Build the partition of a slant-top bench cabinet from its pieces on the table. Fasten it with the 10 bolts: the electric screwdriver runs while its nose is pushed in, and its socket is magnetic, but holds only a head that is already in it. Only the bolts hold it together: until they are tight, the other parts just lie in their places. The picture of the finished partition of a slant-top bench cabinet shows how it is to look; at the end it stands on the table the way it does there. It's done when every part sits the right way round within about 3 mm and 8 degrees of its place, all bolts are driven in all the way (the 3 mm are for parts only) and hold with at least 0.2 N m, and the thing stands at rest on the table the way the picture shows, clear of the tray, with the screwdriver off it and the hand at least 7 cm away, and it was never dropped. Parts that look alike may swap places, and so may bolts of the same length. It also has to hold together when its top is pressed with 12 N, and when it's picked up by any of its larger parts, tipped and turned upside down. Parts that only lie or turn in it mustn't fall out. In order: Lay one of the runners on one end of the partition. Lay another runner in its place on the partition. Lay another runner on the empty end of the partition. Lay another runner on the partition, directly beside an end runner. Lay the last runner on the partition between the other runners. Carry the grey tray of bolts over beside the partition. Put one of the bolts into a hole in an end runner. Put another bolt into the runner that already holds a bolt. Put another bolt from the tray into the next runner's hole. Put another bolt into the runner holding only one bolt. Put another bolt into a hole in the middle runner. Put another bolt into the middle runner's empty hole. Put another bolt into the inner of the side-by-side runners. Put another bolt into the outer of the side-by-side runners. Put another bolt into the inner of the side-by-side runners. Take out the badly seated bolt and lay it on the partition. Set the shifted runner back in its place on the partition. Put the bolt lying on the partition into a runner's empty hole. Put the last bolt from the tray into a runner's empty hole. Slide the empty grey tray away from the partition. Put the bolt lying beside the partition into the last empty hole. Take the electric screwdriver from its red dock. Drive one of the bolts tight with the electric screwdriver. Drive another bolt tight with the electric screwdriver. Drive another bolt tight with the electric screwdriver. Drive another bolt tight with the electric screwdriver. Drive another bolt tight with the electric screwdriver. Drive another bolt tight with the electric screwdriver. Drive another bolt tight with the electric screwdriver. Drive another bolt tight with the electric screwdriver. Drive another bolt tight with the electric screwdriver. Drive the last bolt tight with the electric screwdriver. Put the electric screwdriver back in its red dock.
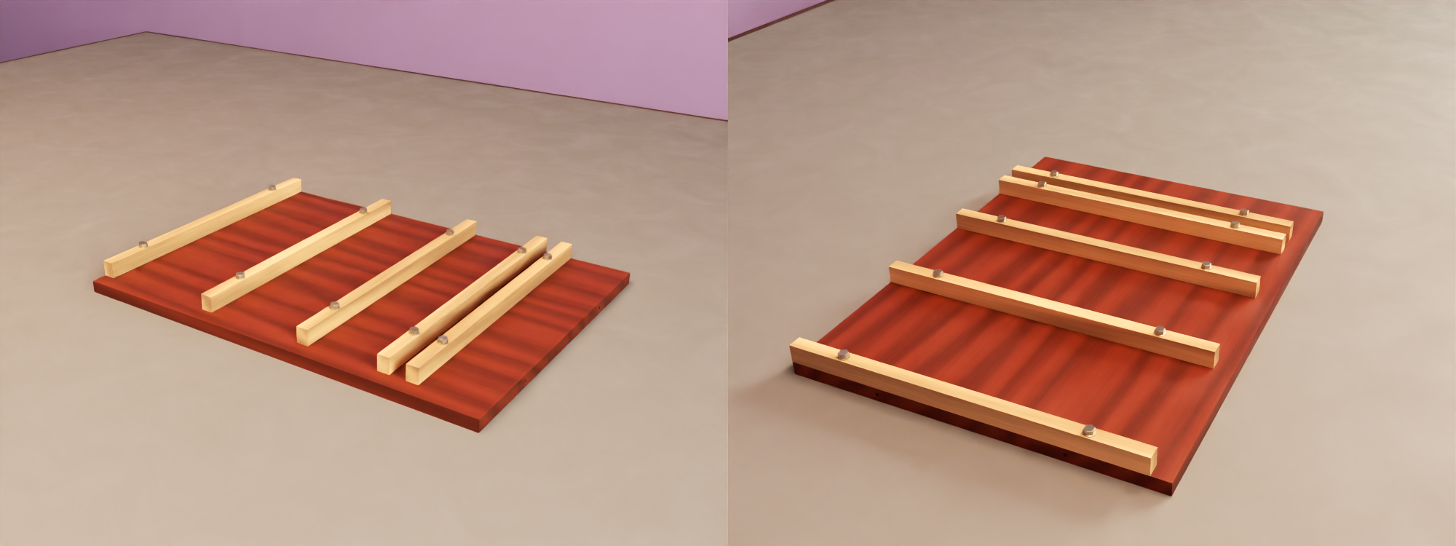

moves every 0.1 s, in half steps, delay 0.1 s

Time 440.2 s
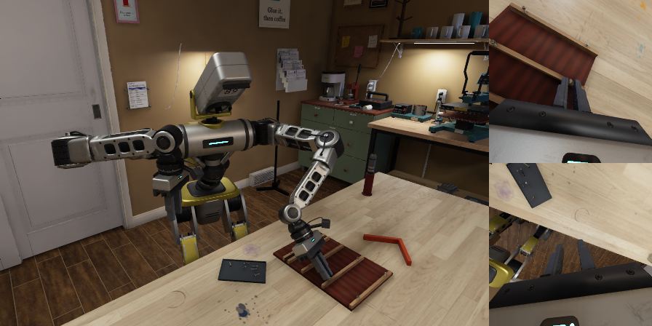C521 R452608431500600500473500404027e382566444 L563661432551573455440493420011e574578500

hold
hold
hold
hold
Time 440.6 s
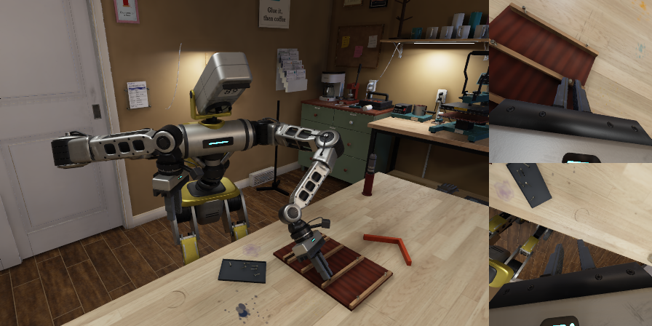C521 R452608431500600500473500404027e382566444 L563661432551573455440493420011e574578500

hold
hold
hold
hold
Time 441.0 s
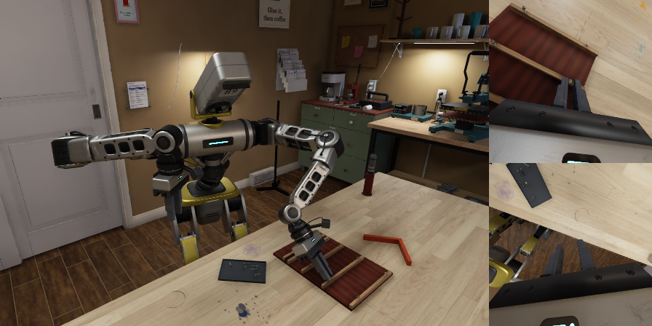C521 R452608431500600500473500404027e382566444 L564661432551573455440493420011e574578500

hold
hold
hold
hold
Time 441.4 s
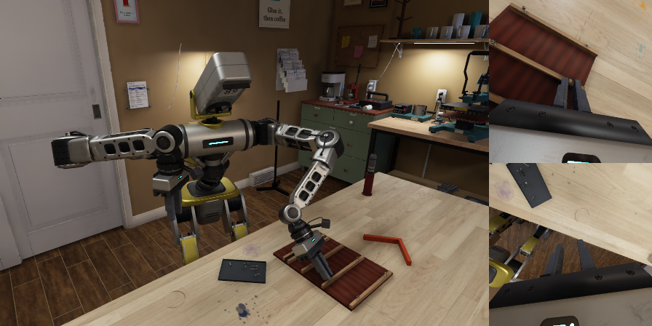C521 R452608431500600500473500404027e382566444 L564661432551573455440493420011e574578500

hold
hold
hold
hold
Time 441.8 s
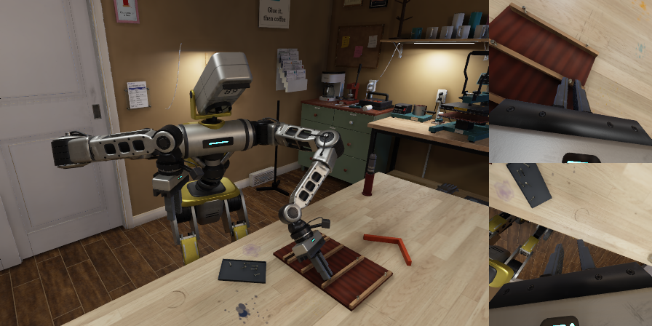C521 R452608431500600500473500404027e382566444 L564661432551573455440493420011e574578500

hold
hold
hold
hold
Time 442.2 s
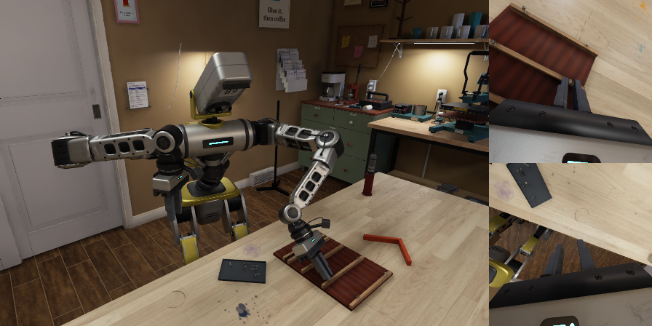C521 R452608431500600500473500404027e382566444 L564661432551573455440493420011e574578500

hold
hold
hold
hold
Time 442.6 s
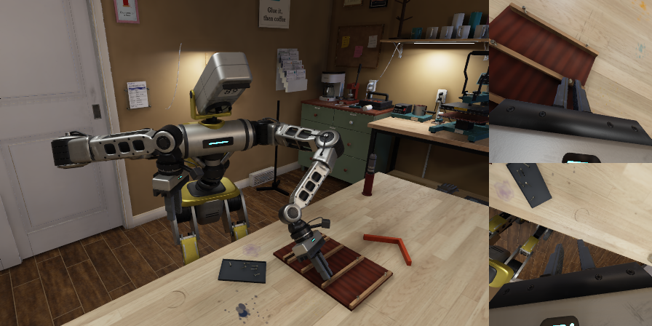C521 R452608431500600500473500404027e382566444 L564661432551573455440493420011e574578500

hold
hold
hold
hold
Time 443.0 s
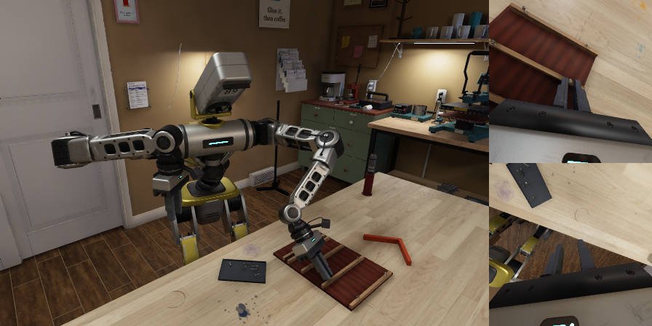C521 R452608431500600500473500404027e382566444 L564661432551573455440493420011e574578500

hold
hold
hold
hold
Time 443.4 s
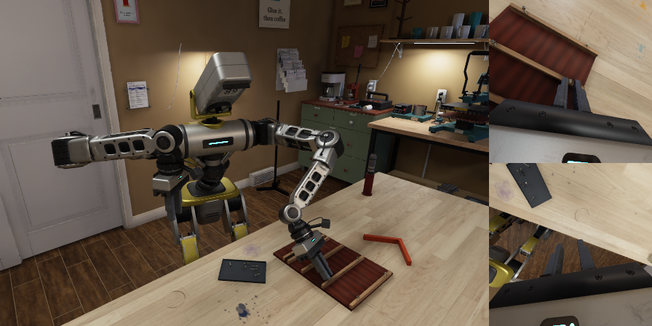C521 R452608431500600500473500404027e382566444 L564661432551573455440493420011e574578500

hold
hold
hold
hold
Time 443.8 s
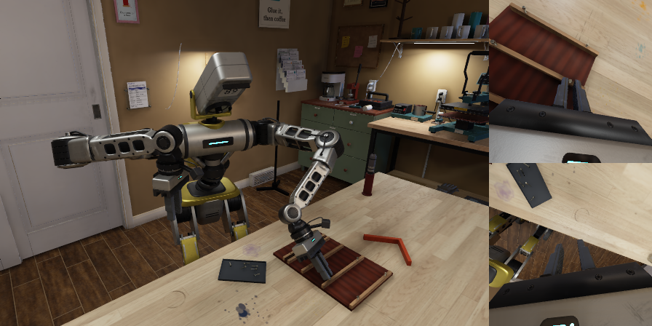C521 R452608431500600500473500404027e382566444 L564661432551573455440493420011e574578500

hold
hold
hold
hold
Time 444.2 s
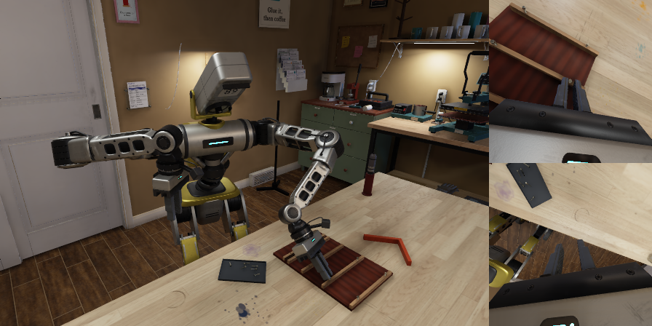C521 R452608431500600500473500404027e382566444 L564661432551573455440493420011e574578500

hold
hold
hold
hold
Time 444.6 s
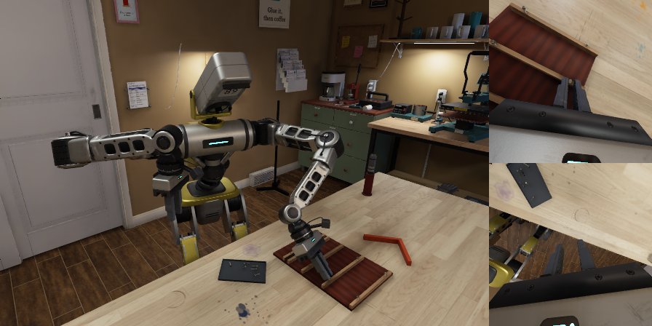C521 R452608431500600500473500404027e382566444 L564661432551573455440493420011e574578500

hold
hold
hold
hold
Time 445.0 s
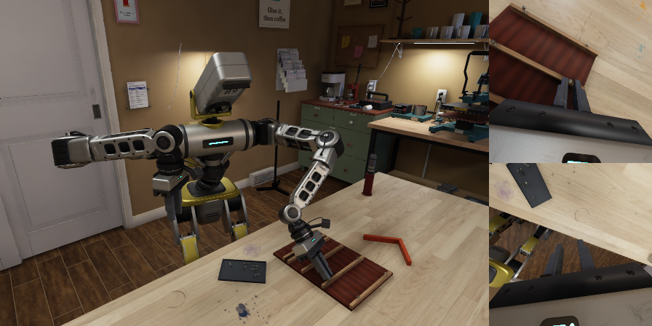C521 R452608431500600500473500404027e382566444 L564661432551573455440493420011e574578500

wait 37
L500494500
L500486500
L498476499
L497470501499500502500
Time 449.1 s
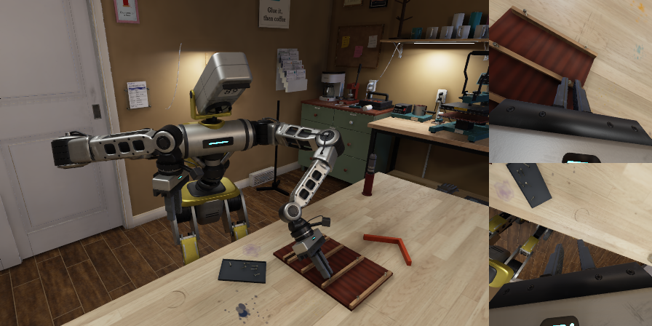C521 R452608431500600500473500404027e382566444 L563659432551573455440493420011e574577501

L488468505496494511500
L476472509490488522500
L456482516484482537500
L436496523480476551504
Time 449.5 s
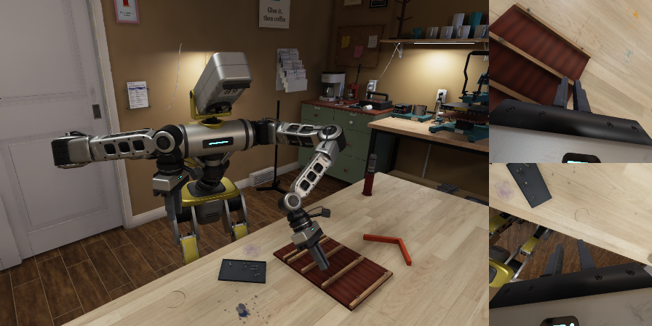C521 R452608431500600500473500404027e382566444 L559653434545577454447482417011e576574504

L424504528480470562500
L418506531482466568500e525526533
L418504531486462568500
L418504531493462569500
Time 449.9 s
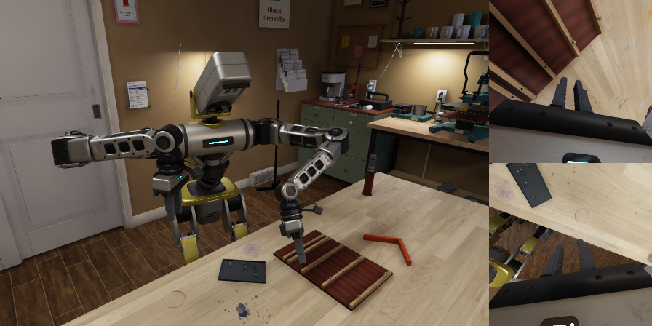C521 R452608431500600500473500404027e382566444 L543653440518585450484452414015e582578511

L418504531497462570500
L416502530501462570503
L417504533509464569500
L417506536511464569495e507538525
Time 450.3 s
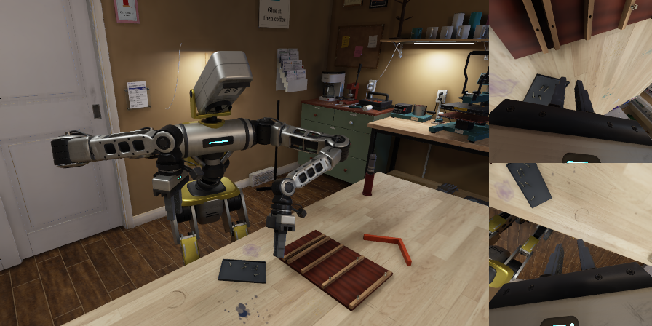C521 R452608431500600500473500404027e382566444 L524654447487586450534457417018e586587517

L423506534516466565500
L429506531517470558500
L443504523515478546500
L464502514511486529500
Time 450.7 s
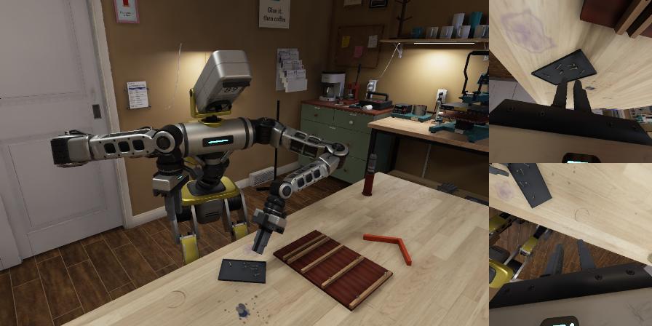C521 R452608431500600500473500404027e382565444 L508655454460579454567490426013e586596522

L483500506505492515500
hold
hold
L500500500
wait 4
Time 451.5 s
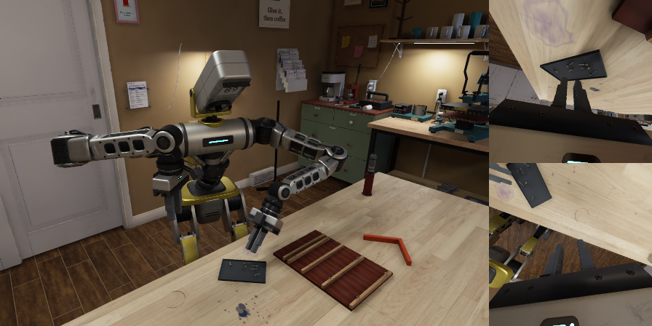C521 R452608431500600500473500404027e382565444 L504655455455577454571500429013e586599523

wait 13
L499504497
L496506495
L492512493
L488520489
L486526485
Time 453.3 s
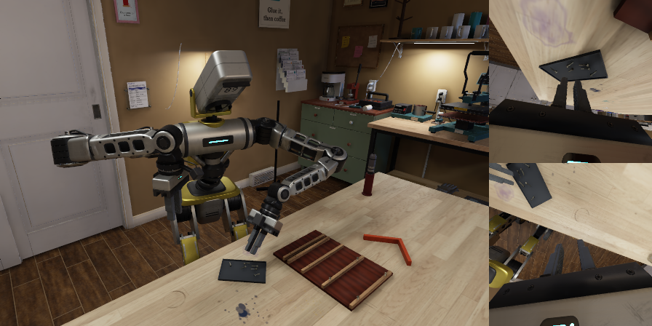C521 R452608431500600500473500404027e382565444 L503657454455577454571500429013e584601521

L487526483
L487524486499498502500
L488520489
L491514492
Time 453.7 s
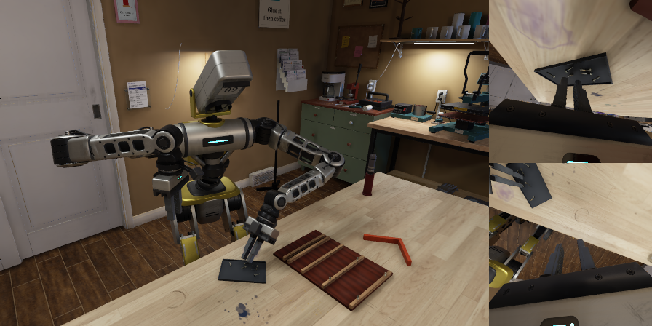C521 R452608431500600500473500404027e382565444 L500662451455576454571500430013e582604518

L492512493
L494508494
L498504496
L497502501
